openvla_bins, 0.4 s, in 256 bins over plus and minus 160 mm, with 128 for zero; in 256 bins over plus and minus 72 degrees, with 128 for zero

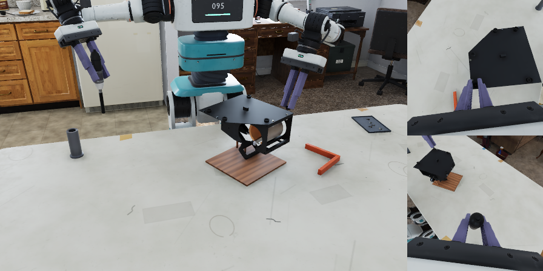R -320 -186 1093, 44 89 10, -60 38 -71, 30. L 270 -101 1128, -28 94 20, -70 -35 63, 16. Base. Camera 659, 0 -88 -47

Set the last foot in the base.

128 128 128 128 128 128 2 128 134 131 128 128 128 21 128 128 128
